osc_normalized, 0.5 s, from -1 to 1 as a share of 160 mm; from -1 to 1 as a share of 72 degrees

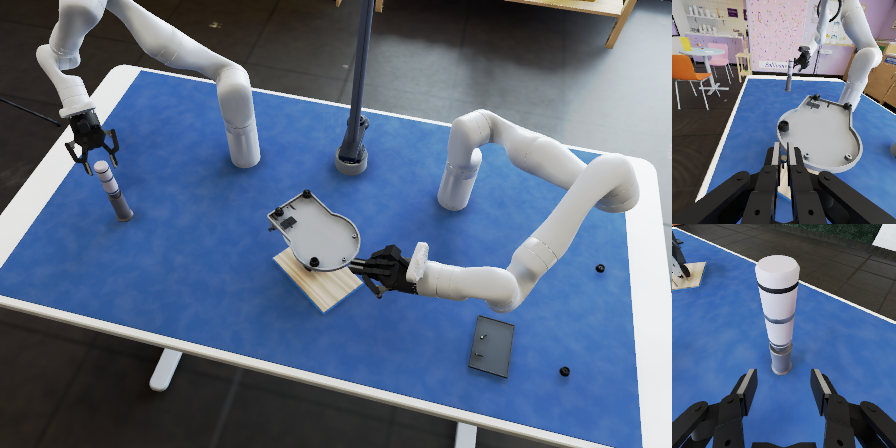R 313 -647 147, 59 49 -64, 64 -77 0, 58. L 519 133 251, -16 -93 -33, -99 14 8, 7. Camera 1166 220 1309, -57 -13 -81, -24 97 2

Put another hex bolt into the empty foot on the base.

[0.000, 0.000, 0.000, 0.000, 0.000, 0.000, -0.37, 0.000, -0.032, 0.022, -0.025, -0.046, -0.021, 0.85]
